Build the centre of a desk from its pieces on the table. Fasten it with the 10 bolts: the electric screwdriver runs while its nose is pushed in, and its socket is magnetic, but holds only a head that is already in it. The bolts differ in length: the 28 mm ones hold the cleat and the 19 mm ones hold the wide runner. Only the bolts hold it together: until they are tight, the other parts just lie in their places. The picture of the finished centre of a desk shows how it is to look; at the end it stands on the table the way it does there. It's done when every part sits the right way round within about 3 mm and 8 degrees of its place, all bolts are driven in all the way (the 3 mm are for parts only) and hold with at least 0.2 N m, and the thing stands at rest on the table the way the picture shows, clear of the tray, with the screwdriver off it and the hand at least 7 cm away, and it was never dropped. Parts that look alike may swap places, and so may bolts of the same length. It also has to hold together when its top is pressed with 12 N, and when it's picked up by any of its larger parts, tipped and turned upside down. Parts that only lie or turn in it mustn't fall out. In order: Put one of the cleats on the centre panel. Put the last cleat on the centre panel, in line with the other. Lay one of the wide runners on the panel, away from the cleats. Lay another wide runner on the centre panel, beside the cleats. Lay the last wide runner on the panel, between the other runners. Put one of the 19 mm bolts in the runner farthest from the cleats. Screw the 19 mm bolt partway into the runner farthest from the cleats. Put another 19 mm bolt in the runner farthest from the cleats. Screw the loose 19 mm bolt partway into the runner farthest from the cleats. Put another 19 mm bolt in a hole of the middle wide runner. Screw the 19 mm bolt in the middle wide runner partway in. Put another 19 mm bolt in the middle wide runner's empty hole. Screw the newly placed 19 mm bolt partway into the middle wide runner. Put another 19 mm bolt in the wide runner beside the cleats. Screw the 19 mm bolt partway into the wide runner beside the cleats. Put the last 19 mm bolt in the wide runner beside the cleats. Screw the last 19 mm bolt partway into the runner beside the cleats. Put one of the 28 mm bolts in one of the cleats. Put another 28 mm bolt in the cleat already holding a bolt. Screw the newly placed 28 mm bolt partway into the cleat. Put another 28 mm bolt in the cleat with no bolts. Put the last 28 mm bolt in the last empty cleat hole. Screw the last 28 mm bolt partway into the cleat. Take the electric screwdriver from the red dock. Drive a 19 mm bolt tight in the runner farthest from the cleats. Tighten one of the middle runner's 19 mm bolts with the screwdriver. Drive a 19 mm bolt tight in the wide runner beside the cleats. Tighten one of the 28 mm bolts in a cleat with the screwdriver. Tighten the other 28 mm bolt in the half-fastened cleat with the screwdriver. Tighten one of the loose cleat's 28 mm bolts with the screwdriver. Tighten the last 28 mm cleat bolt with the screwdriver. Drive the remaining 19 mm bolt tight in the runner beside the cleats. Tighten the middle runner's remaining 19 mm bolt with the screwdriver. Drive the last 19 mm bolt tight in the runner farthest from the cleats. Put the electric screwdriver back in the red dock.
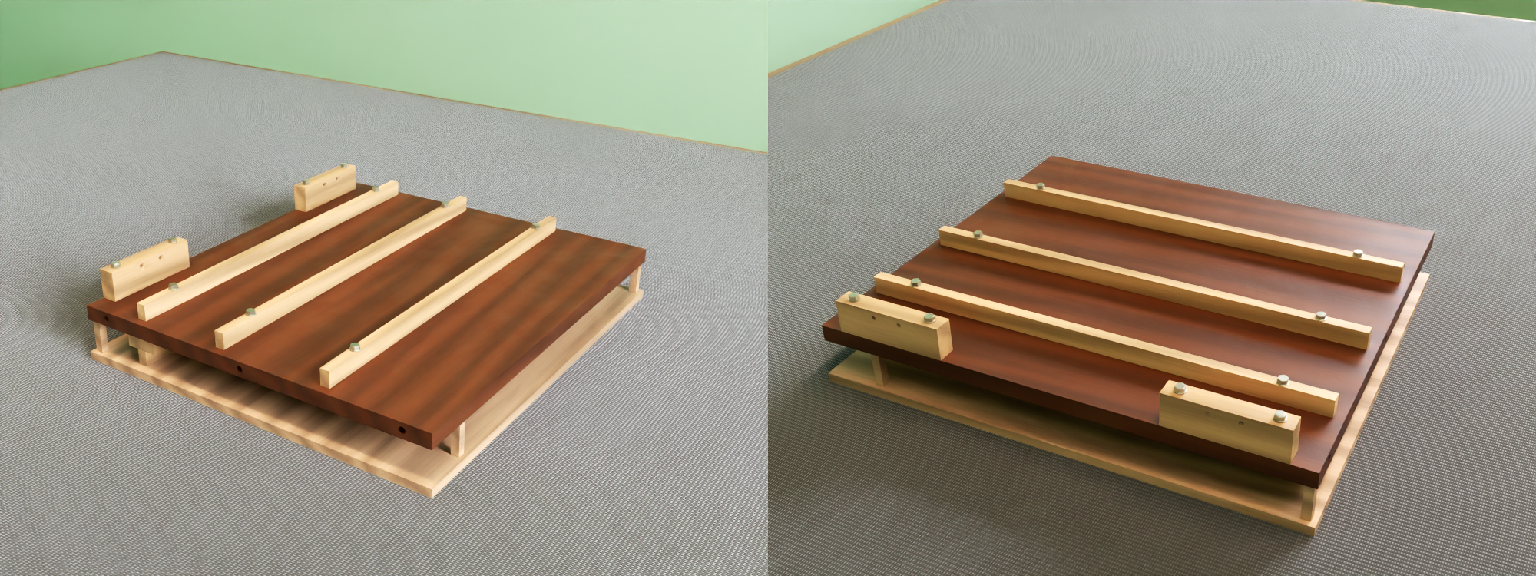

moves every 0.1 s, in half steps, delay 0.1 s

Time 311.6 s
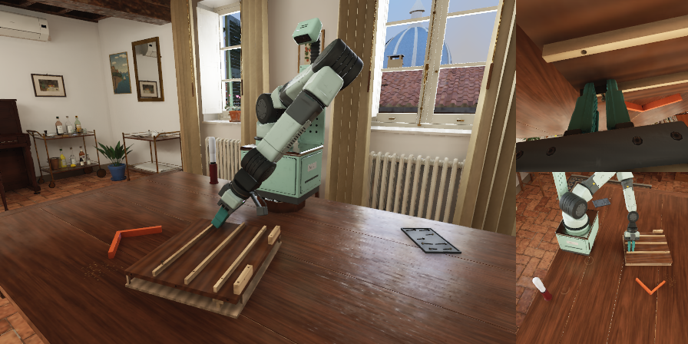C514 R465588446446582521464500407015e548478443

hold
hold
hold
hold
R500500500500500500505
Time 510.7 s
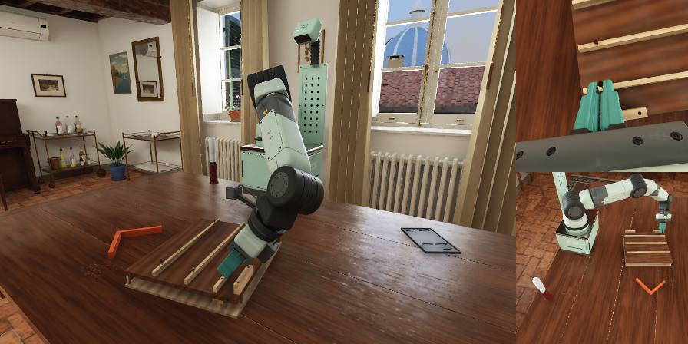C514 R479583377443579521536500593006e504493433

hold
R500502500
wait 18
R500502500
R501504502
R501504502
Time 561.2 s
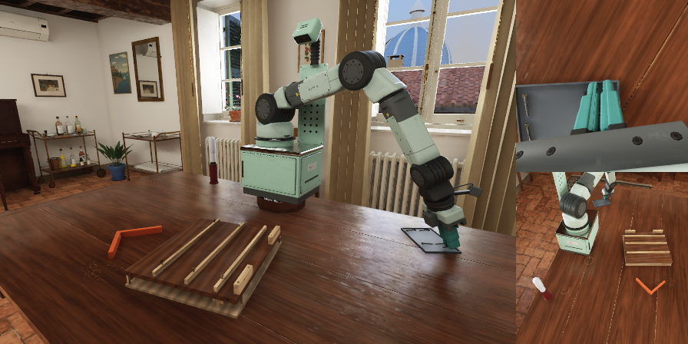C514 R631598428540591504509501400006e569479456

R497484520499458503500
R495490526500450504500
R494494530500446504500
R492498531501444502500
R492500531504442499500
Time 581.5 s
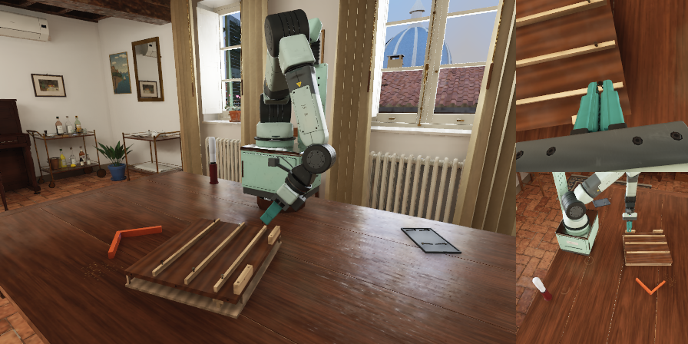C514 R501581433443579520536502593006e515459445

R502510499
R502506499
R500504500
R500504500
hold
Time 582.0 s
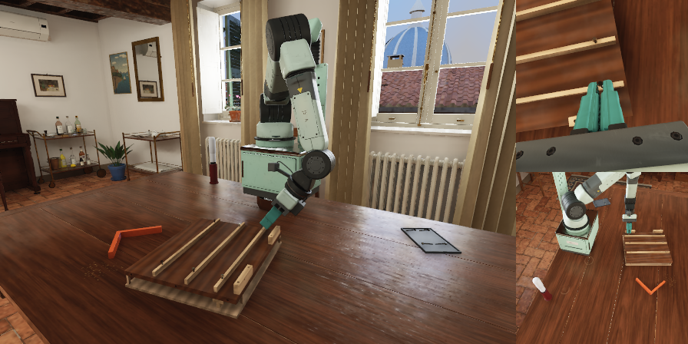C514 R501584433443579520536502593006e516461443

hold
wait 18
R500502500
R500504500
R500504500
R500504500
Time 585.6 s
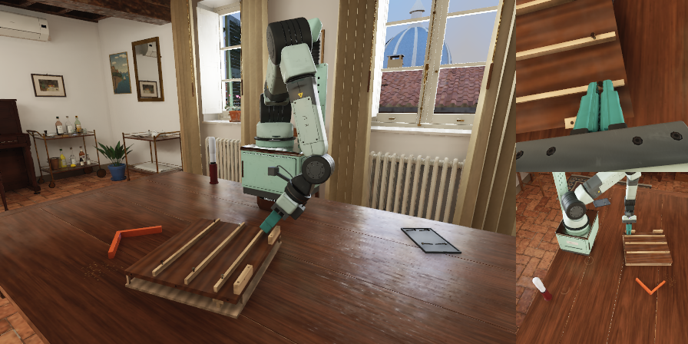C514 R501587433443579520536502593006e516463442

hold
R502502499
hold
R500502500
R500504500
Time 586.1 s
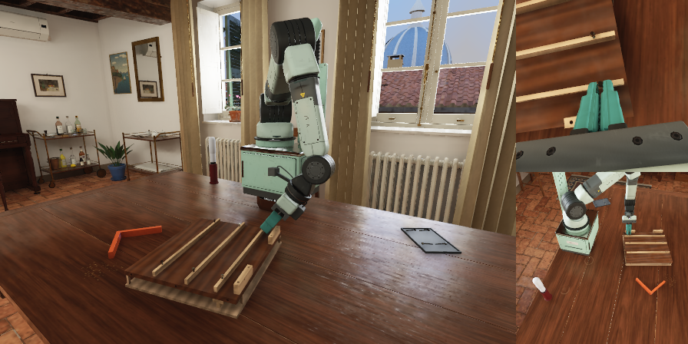C514 R501587433443579520536502593006e518463442

hold
R500502500
R500502500
hold
R500502500
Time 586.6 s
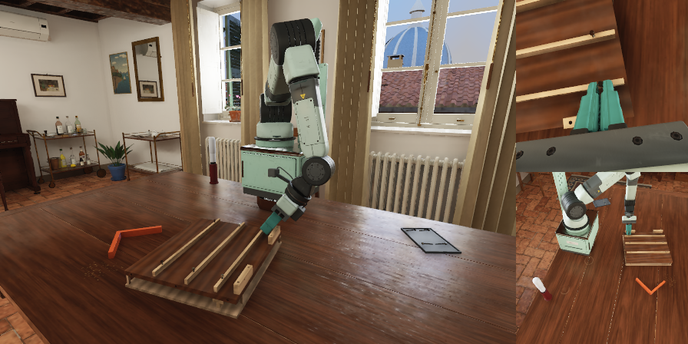C514 R501588433443579520536502593006e518464442

R500504500
hold
R500502500
hold
hold
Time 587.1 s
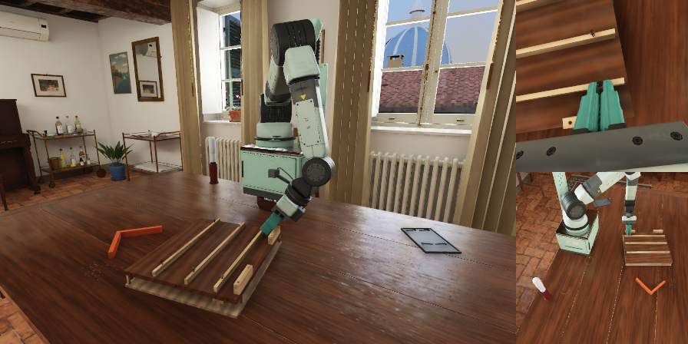C514 R501588433442579520536502593006e519464442

hold
R500504500
hold
R500502500
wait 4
Re528496506
hold
hold
hold
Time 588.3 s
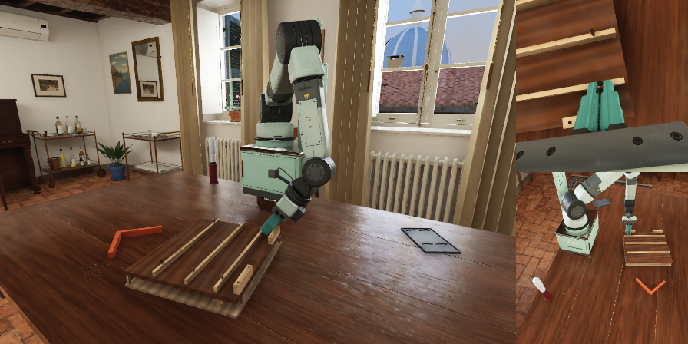C514 R501588433442579520536502593006e522464442

hold
R500502500
R499502498
hold
R497502499
hold
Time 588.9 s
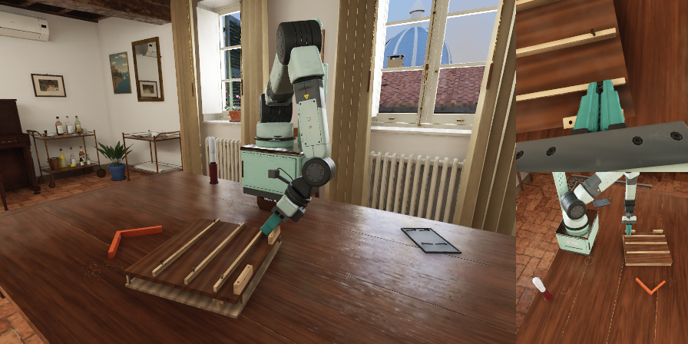C514 R501588433442579520536502593006e522464442

R496502500
hold
R498502501
R499502503
R500502504
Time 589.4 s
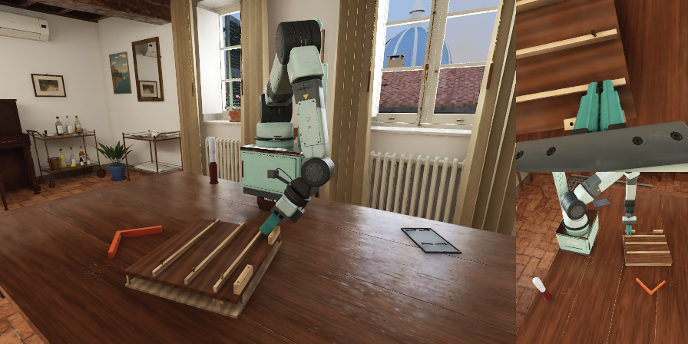C514 R500589433442579520536502593006e522464442

R501502504
hold
R503500501
R500500500
R499502498
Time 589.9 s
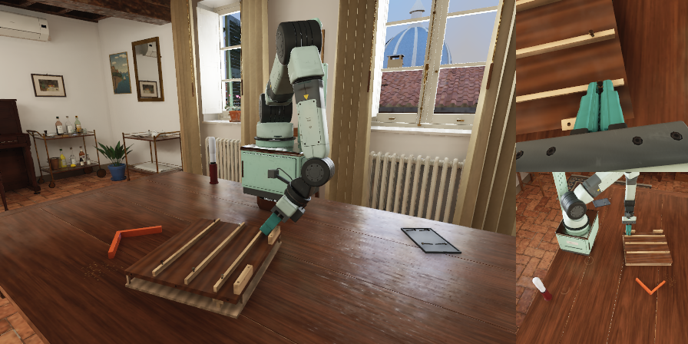C514 R501589433443579520536502593006e522464442

hold
R499502498
hold
hold
R500502500
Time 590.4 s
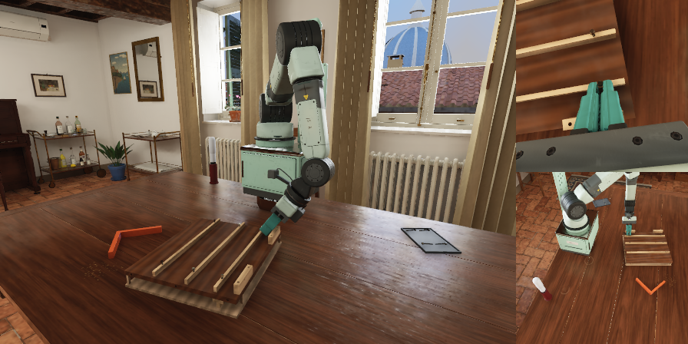C514 R501589433442579520536502593006e522464442

hold
hold
Re521498505
R500502500499500498509
hold
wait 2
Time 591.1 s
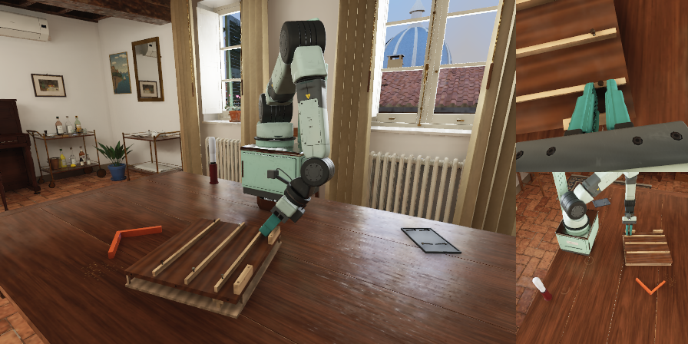C514 R501589433443580520536502593015e525464443

hold
hold
hold
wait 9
R500500500500500500505
R500498500499500496500
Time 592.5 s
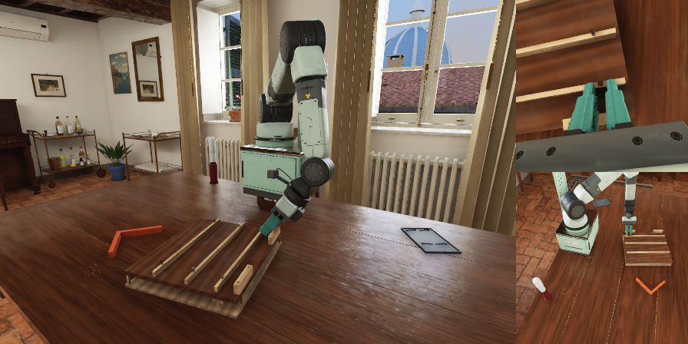C514 R501589433443580520536502593015e525464443

R500496500498500488500
R500492500494500479500
R500492500489500472497
R500492500489500470500
R500494500488500468500
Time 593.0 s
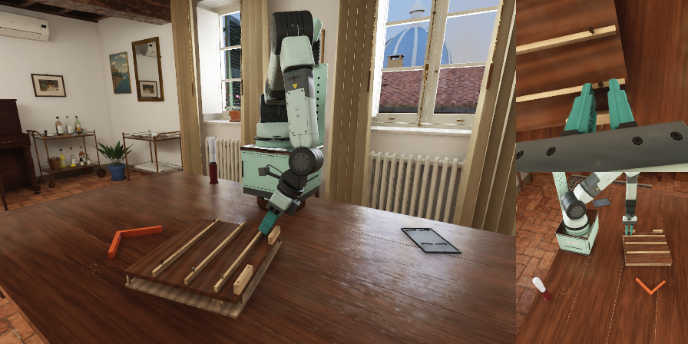C514 R501587433457589515536502593018e518458445

R498494501490500468500
R496496501490500468500
R494498502490500468500
R493500503488500468500
R493500503489500470500
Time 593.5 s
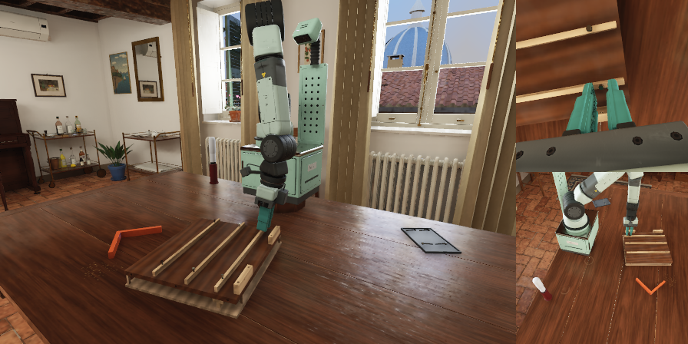C514 R500586433486599505536501593017e502450451

R496500501493500477500
R498500501496500489500
R499502503499500496500
hold
R500502500500476500500
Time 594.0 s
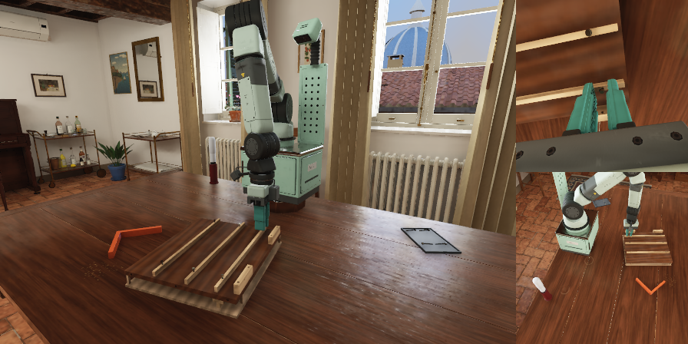C514 R499586434499600500536501593017e490449455

R502502499500434500500
R500502500500408500500
R499500498500400500500
R500498500500420500500
R500500500500462500500
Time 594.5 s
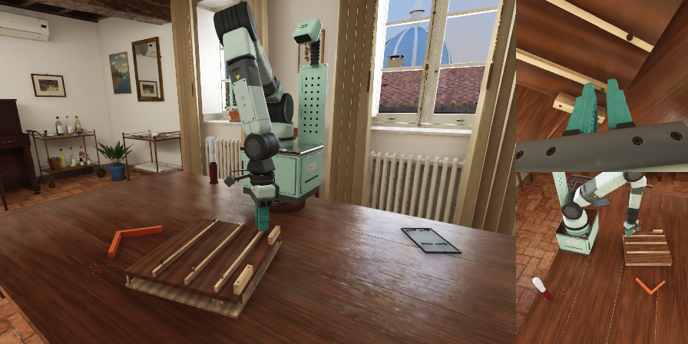C514 R499587434500600499469500595017e483451456

R500500500500490500500
hold
hold
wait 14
R500500500500500500483
hold
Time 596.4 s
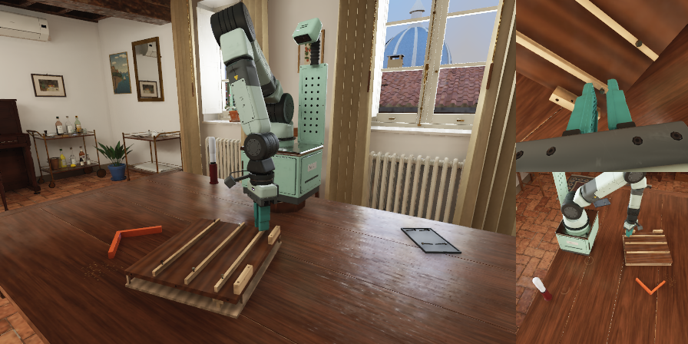C514 R499587434500600499460500591017e480452457

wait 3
R500502500
hold
R500504500
hold
R500502500
hold
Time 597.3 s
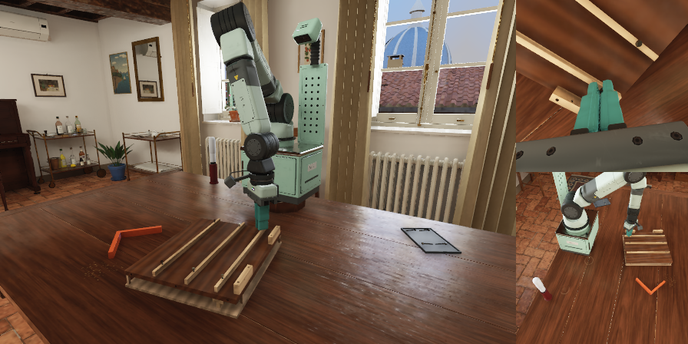C514 R499587434500600499460500591006e481452457

R500502500500528500500
R500502500500566500500
R500502500500588500500
R500502500500594500500
R498502501500594500500
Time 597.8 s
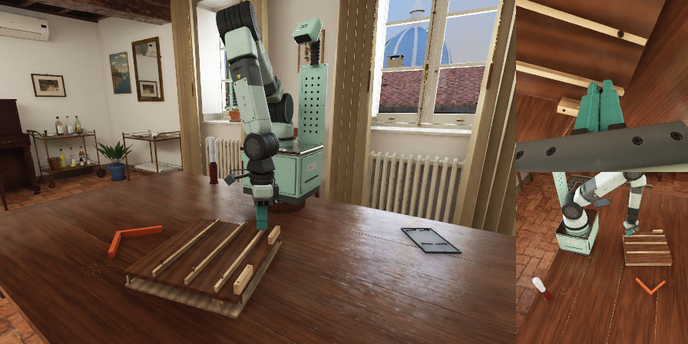C514 R499587434500600499499501600006e485450456

R498502501500594500500
R498502501500594500500
R498502501503594501500
R498502501503594501500
R498502501501594502500
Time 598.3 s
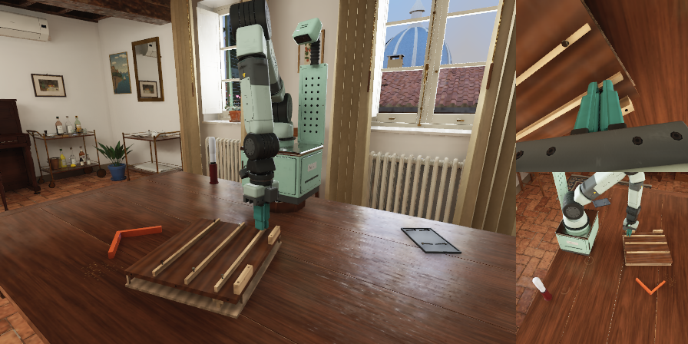C514 R499587434500600500575500566006e493449454

R498502501501594502500
R498502501500594500500
R498502501500592500500
R498502501501594502500
R498502501501594502500
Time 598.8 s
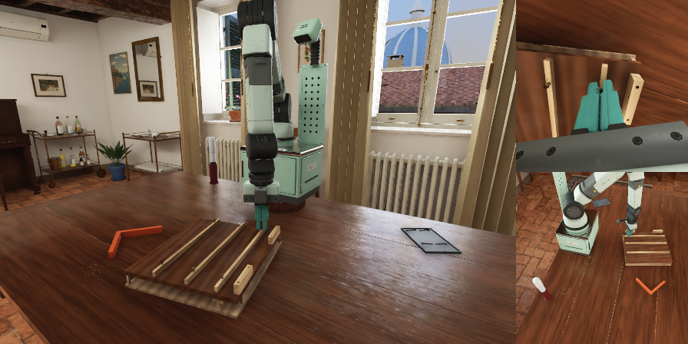C514 R499587434500600500599500485006e498449453

R498502501501594502500
R498502501500594500500
R498502501500594500500
R498502501501594502500
R498502501501592502500
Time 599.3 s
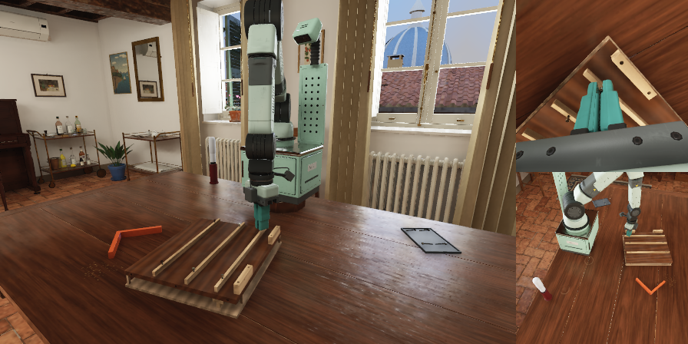C514 R499587434501600500551500414006e502449453

R498502501500592500500
R498502501500594500500
R498502501501594502500
R498502501501594502500
R499502503500592500500
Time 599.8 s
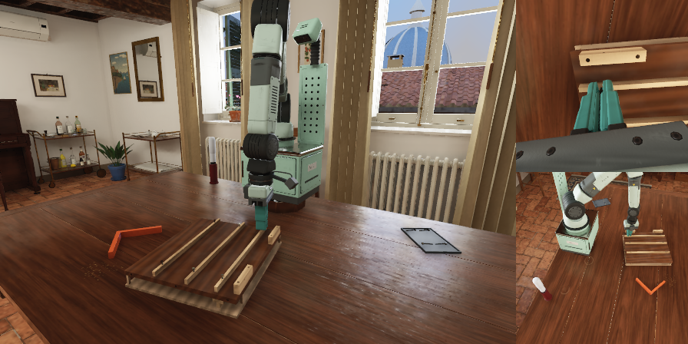C514 R499587434501600500466500406006e506449452

R499502503500592500500
R499502503503592501500
R499502503503592501500
R499504503501590502500
R499504503500594500500
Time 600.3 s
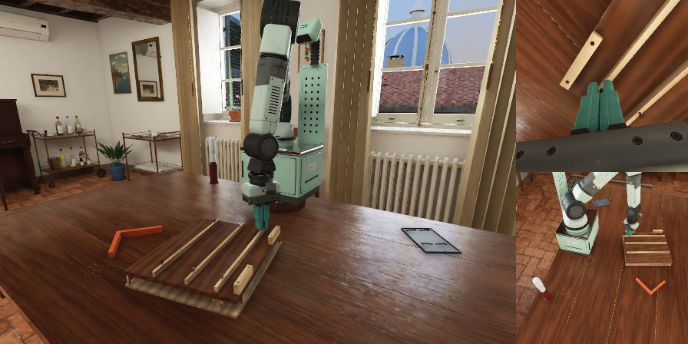C514 R499587434501600500407501464006e512449451

R499502503500592500500
R499502503501592502500
R500502500503594501500
R500502500503592501500
R500502500501578502500
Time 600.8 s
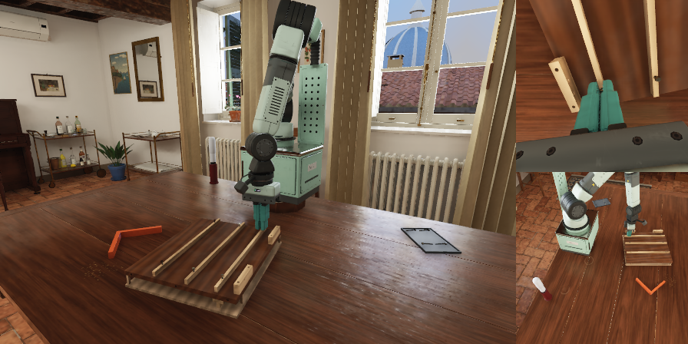C514 R499587434501600499413501550006e522451450

R500502500500546500500
R500502500500516500500
hold
hold
Re507504497
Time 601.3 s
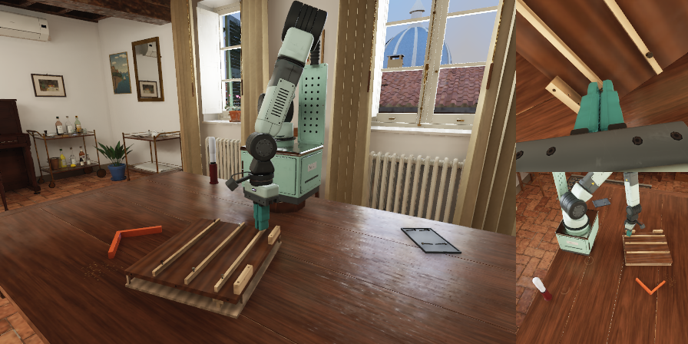C514 R499587434500600500438501578006e527453450

hold
hold
R500502500500498500514
R500502500500498500511
hold
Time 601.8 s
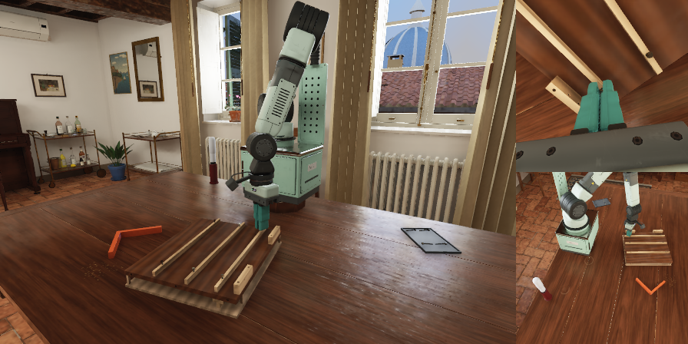C514 R499587434500600499438501578006e528453450

hold
R500500500500486500500
R500500500500446500500
R500500500500412500500
R500500500500398500500
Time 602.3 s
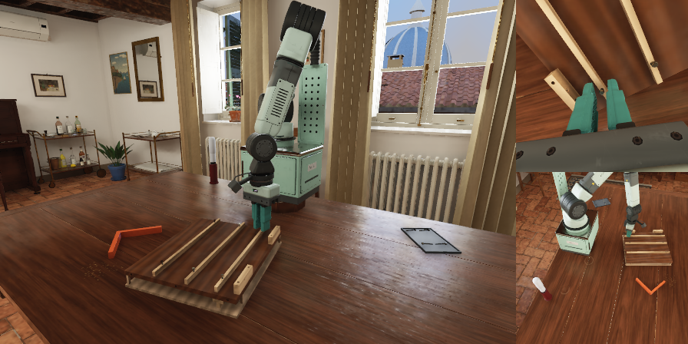C514 R499587434500600500419500558017e526453450

R502500499500396500500
R502498499500396500500
R500500500500394500500
R500500500501394497500
R500500500501398497500
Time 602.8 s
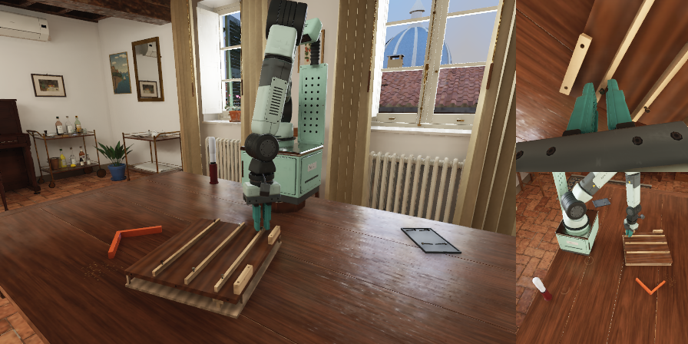C514 R499587434500600500407500464017e515450451

R500500500500398500500
R500500500500396500500
R500500500500396500500
R500500500500396500500
R500500500500398500500
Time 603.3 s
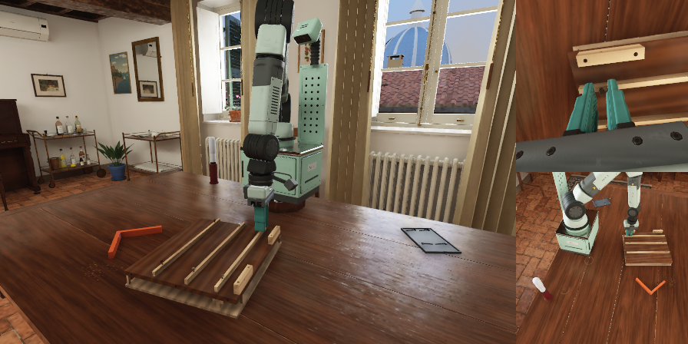C514 R498587434500600500478500402017e508449451

R500500500500396500500
R500500500500398500500
R500500500502396499500
R502500499502396499500
R500500500500396500500
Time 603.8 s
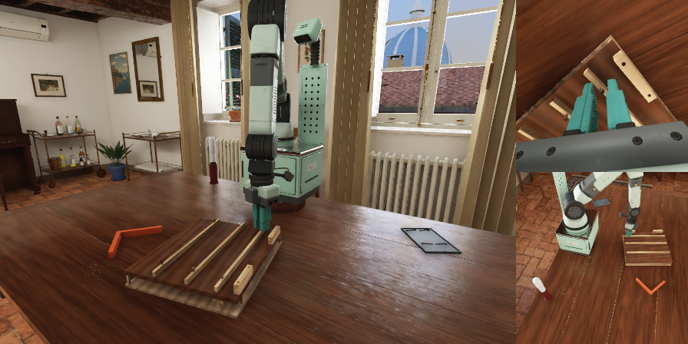C514 R499587434500600501570501429017e503449452

R500500500499396498500
R500500500500396500500
R500500500500398500500
R501500502500396500500
R500500500500396500500
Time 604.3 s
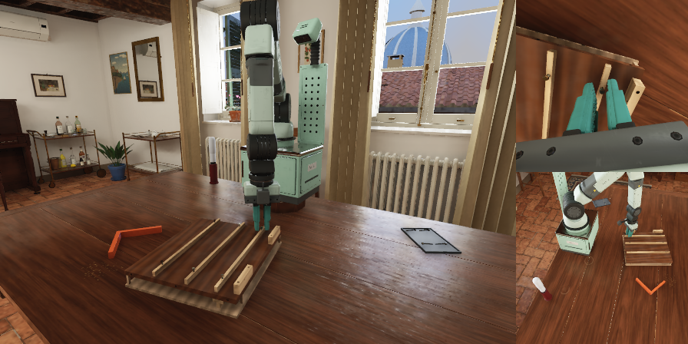C514 R499587434500600500598500519017e499449453

R500500500500396500500
R500500500500396500500
R502500499500408500500
R500500500500450500500
hold
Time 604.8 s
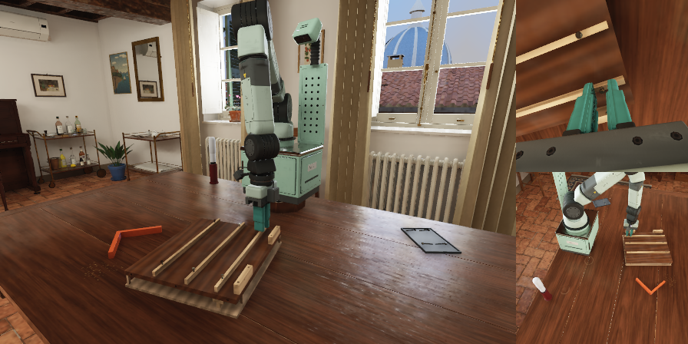C514 R499587434499600500546501589017e493449454

hold
R502500499500500500500
hold
R500500500
hold
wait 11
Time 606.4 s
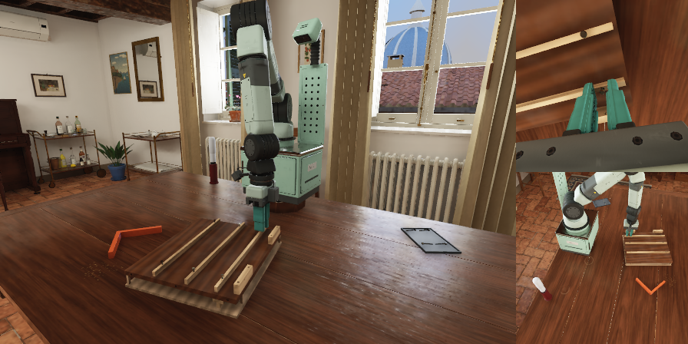C514 R499587434499600500544501590017e493449454

R500500500500500500483
hold
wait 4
R500502500
hold
R500504500
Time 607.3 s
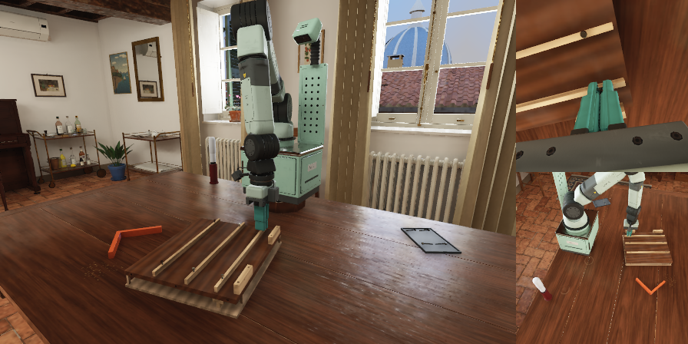C514 R499587434499600500544501590006e493449454

hold
R500502500
hold
R500502500500502500500
R500502500500528500500
R500502500500564500500
R500502500500586500500
R500502500500594500500
R500502500500592500500
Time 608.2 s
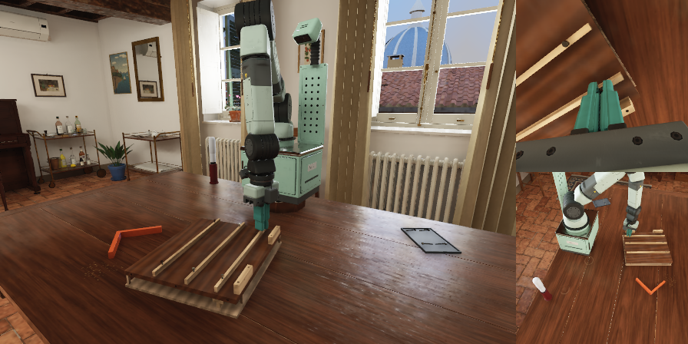C514 R499587434499600500576501566006e496449453

R502502499500592500500
R502502499500592500500
R502502499500592500500
R500502500499592498500
R500502500499594498500
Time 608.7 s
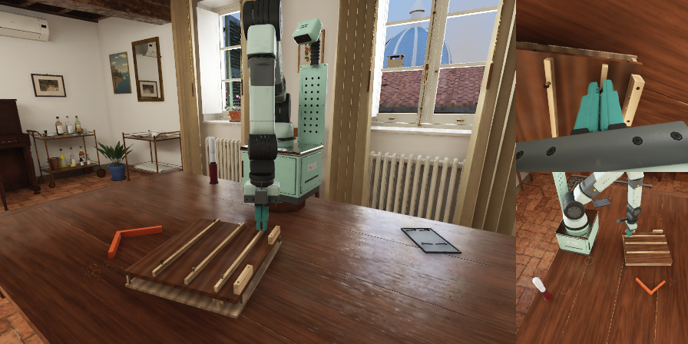C514 R499587434499600501599501486006e501449452

R500502500500592500500
R500502500500594500500
R500502500500594500500
R500502500500590500500
R500502500500592500500
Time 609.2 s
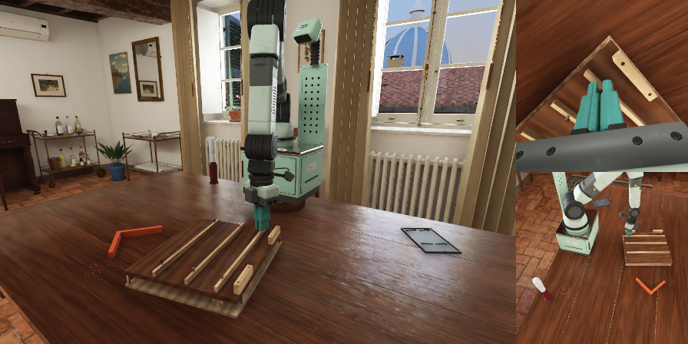C514 R499587434500600501553501415006e504449452

R500502500500592500500
R500502500501590502500
R500502500501594502500
R500502500500592500500
R500502500500592500500
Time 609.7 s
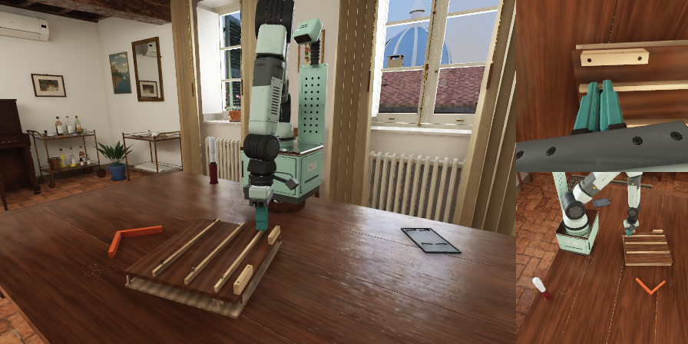C514 R499587434500600501470501405006e509449451

R500502500500592500500
R500502500500592500500
R500502500501592502500
R500502500501592502500
R500502500500592500500
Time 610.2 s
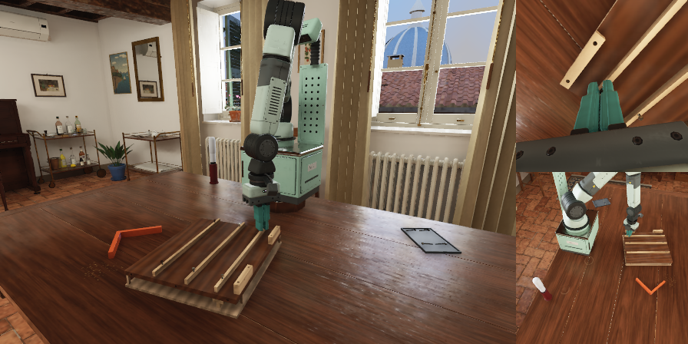C514 R499587434501600500408501461006e515450450

R498502501500592500500
R500502500501592502500
R500502500501592502500
R500502500500592500500
R500502500500592500500
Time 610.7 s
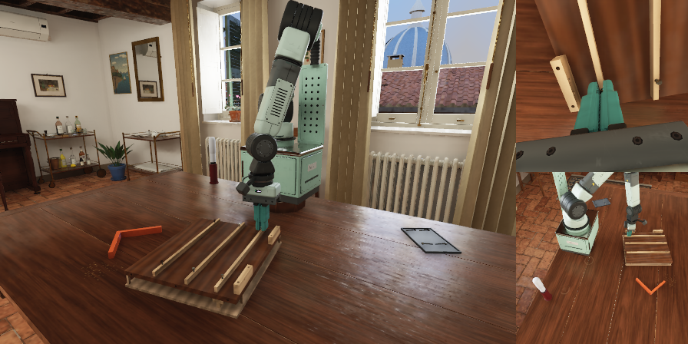C514 R499587434500600500411501545006e525453450

R500502500501588502500
R500502500501558502500
R501502502500522500500
hold
hold
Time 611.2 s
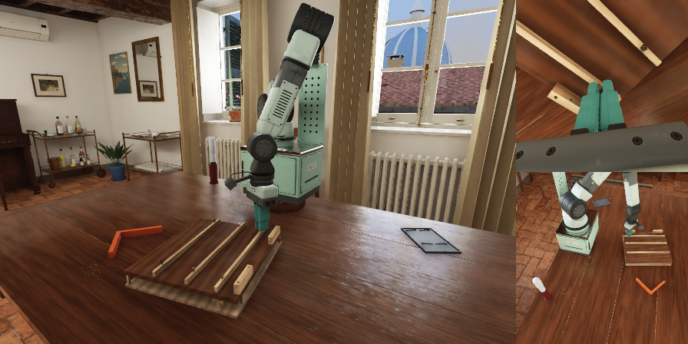C514 R499587434500600499452501588006e531455449

hold
hold
R500502500500500500514
R500502500500500500511
hold
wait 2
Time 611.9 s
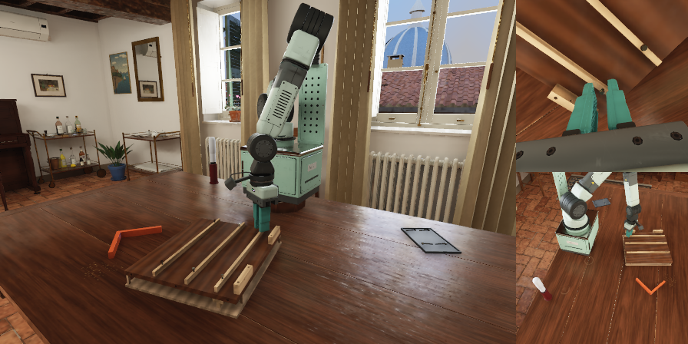C514 R499587434500600499452501588017e530455449

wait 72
R501498502500496500500
R501494502500490500500
R500486500500482500500
R502476499500472500500
R512468498500464496500
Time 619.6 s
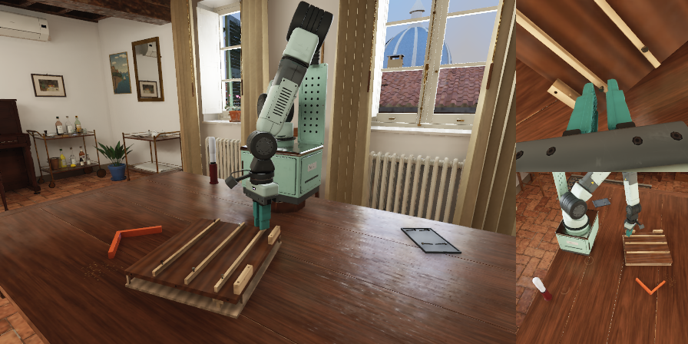C514 R499585434500600499443501582017e530453450

R524466495500462494500
R540468491498460490500
R555474488496458484496
R570480486495454481500
R578484485494450479500
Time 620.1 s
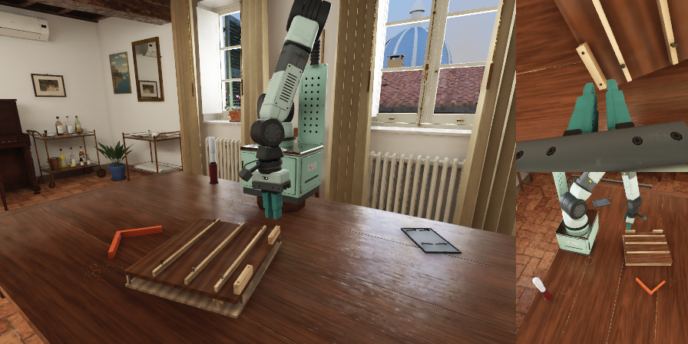C514 R509577432510600498417509555013e530446456

R584486485491448476500
R589486487488446475500
R590488489484446476500
R593492492483446477500
R592498495480448476500
